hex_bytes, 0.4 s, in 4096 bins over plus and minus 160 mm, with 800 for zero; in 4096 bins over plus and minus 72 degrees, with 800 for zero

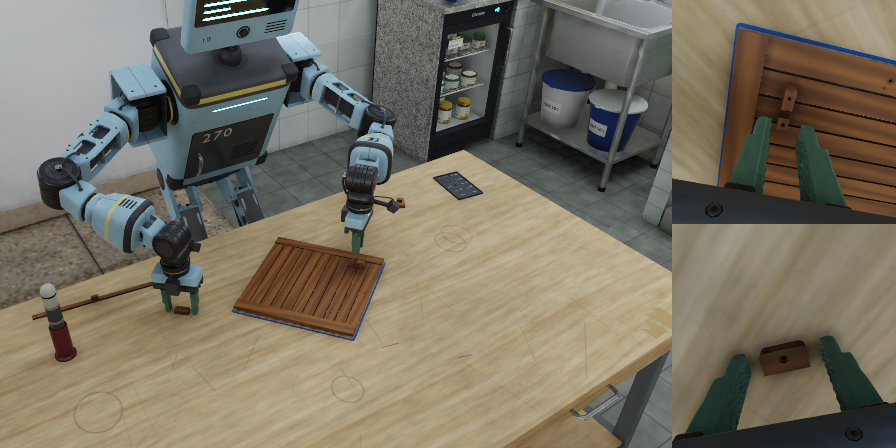R -354 1128 1245, 0 100 0, 99 0 -13, 57. L 84 1057 1421, 0 100 0, -30 0 -95, 22. Base. Camera 1143, 1 57 82, 100 -3 0

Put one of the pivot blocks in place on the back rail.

7FD805803800800800FFF800800800800800800CD5800800800
